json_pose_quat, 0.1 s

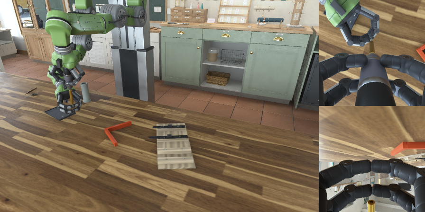R 545 74 87, 43 75 -50, -87 50 0, 0, tips 18 -6 130, 18 6 129, -18 7 129, -18 -7 129. L 581 123 251, -21 -28 -94, -30 93 -21, 13, tips 18 16 129, 18 -13 128, -18 -12 129, -18 15 129. Base. Camera 1219 851 589, -80 -39 -46, -43 90 -1
{"right": {"position": [0.545, 0.074, 0.087], "rotation": [0.431, -0.435, 0.750, 0.251], "gripper": 0.000, "thumb": [0.018, -0.006, 0.130], "index": [0.018, 0.006, 0.129], "middle": [-0.018, 0.007, 0.129], "ring": [-0.018, -0.007, 0.129]}, "left": {"position": [0.581, 0.123, 0.251], "rotation": [0.124, 0.139, -0.975, 0.124], "gripper": 0.013, "thumb": [0.018, 0.016, 0.129], "index": [0.018, -0.013, 0.128], "middle": [-0.018, -0.012, 0.129], "ring": [-0.018, 0.015, 0.129]}, "base": [0.000, 0.000, 0.000]}

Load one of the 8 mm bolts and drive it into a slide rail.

{"right": {"position": [0.545, 0.074, 0.088], "thumb": [0.018, -0.004, 0.128], "index": [0.018, 0.001, 0.127], "middle": [-0.018, 0.004, 0.127], "ring": [-0.018, -0.004, 0.127]}, "left": {"position": [0.579, 0.115, 0.256], "rotation": [0.112, 0.163, -0.975, 0.096], "gripper": 0.000, "thumb": [0.018, 0.015, 0.129], "index": [0.019, -0.008, 0.124], "middle": [-0.017, -0.011, 0.128], "ring": [-0.017, 0.007, 0.124]}}
